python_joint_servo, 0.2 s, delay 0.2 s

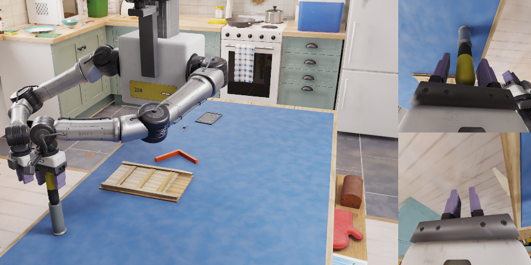R joints 45 55 -56 104 -115 91 -123, 480 -330 80, 0 0 -100, 26 96 0, 21. L joints 77 -6 -75 52 70 -95 55, 611 -88 190, 0 -1 -100, -1 -100 1, 56. Torso joints 483. Base. Camera 1513 772 877, -85 -34 -41, -38 93 0
right.servo_j([0.778, 0.955, -0.983, 1.819, -2.008, 1.583, -2.147])
right.gripper.move(0.021)
left.servo_j([1.347, -0.110, -1.302, 0.899, 1.218, -1.655, 0.952])
left.gripper.move(0.056)
torso.move(0.483)
base.move(0.000, 0.000, 0.000)

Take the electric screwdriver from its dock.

left.gripper.move(0.003)
